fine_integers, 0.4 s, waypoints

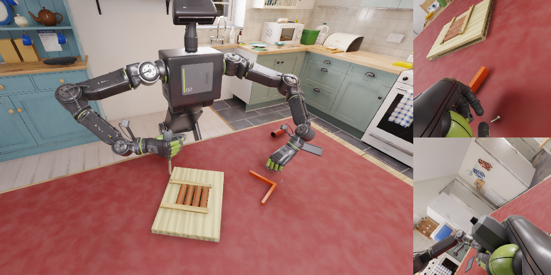R 357 -179 246, -26 97 2, 96 26 5, 0, tips 15 51 122, 16 60 124, 6 43 78, -10 38 74, -22 35 71. L 494 228 23, 0 0 -100, 0 100 0, 3, tips 17 -34 107, 18 -60 108, 6 -44 74, -10 -40 66, -21 -39 59. Base. Camera 946 -368 681, -72 37 -58, 43 90 3
35652,-17884,24578,-9681,-13353,-10623,0,1477,5051,12224,1632,6042,12380,581,4274,7819,-959,3777,7411,-2199,3546,7053,49381,22843,2300,47,-31412,22,281,1744,-3396,10663,1843,-5977,10843,603,-4378,7376,-963,-4018,6589,-2104,-3883,5924,0,0,0

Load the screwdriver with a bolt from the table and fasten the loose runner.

35621,-17863,24634,-9720,-13411,-10599,40,1647,6401,11658,1788,4911,11968,591,4208,7301,-984,4028,6628,-2068,3906,5985,48975,22768,1555,-962,-31382,6,220,1741,-3402,10662,1841,-5959,10832,573,-4316,7338,-968,-4033,6517,-2102,-3944,5856,2,-18,0
